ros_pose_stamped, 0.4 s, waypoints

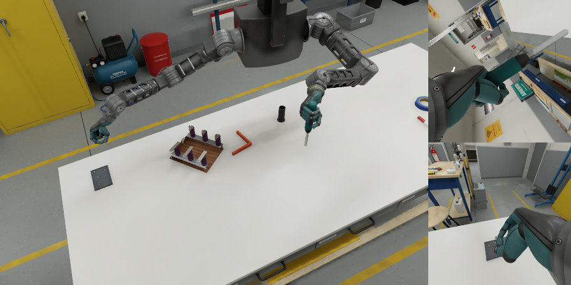R 272 -934 250, 48 -10 -87, -34 -94 -8, 0, tips 18 39 107, 19 51 108, 6 44 66, -10 42 59. L 680 -34 508, 99 14 -10, -13 99 7, 0, tips 36 -62 103, 20 -35 71, 5 -34 71, -9 -31 65. Base. Camera 1471 -523 1340, -69 8 -71, 20 98 -8
right_pose: {position: {x: 0.2723, y: -0.9340, z: 0.2502}, orientation: {x: 0.951, y: -0.177, z: 0.253, w: 0.007}}
right_gripper: {position: 0.0000}
right_thumb: {thumb_x: 0.0180, thumb_y: 0.0388, thumb_z: 0.1065}
right_index: {index_x: 0.0192, index_y: 0.0508, index_z: 0.1077}
right_middle: {middle_x: 0.0064, middle_y: 0.0444, middle_z: 0.0663}
right_ring: {ring_x: -0.0098, ring_y: 0.0419, ring_z: 0.0589}
left_pose: {position: {x: 0.6797, y: -0.0344, z: 0.5084}, orientation: {x: -0.025, y: 0.740, z: 0.073, w: 0.668}}
left_gripper: {position: 0.0000}
left_thumb: {thumb_x: 0.0356, thumb_y: -0.0622, thumb_z: 0.1031}
left_index: {index_x: 0.0197, index_y: -0.0352, index_z: 0.0714}
left_middle: {middle_x: 0.0050, middle_y: -0.0343, middle_z: 0.0707}
left_ring: {ring_x: -0.0087, ring_y: -0.0306, ring_z: 0.0653}
base: {forward: 0.0000, left: 0.0000, turn_left: 0.000}

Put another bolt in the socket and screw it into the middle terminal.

right_pose: {position: {x: 0.2545, y: -0.8982, z: 0.2308}, orientation: {x: 0.937, y: -0.121, z: 0.326, w: 0.019}}
right_thumb: {thumb_x: 0.0180, thumb_y: 0.0415, thumb_z: 0.1051}
right_index: {index_x: 0.0202, index_y: 0.0478, index_z: 0.1057}
right_middle: {middle_x: 0.0063, middle_y: 0.0444, middle_z: 0.0662}
right_ring: {ring_x: -0.0098, ring_y: 0.0412, ring_z: 0.0591}
left_pose: {position: {x: 0.6800, y: -0.0344, z: 0.5094}, orientation: {x: -0.025, y: 0.742, z: 0.073, w: 0.666}}
left_thumb: {thumb_x: 0.0346, thumb_y: -0.0645, thumb_z: 0.1021}
left_index: {index_x: 0.0207, index_y: -0.0442, index_z: 0.0563}
left_middle: {middle_x: 0.0047, middle_y: -0.0453, middle_z: 0.0557}
left_ring: {ring_x: -0.0101, ring_y: -0.0416, ring_z: 0.0553}
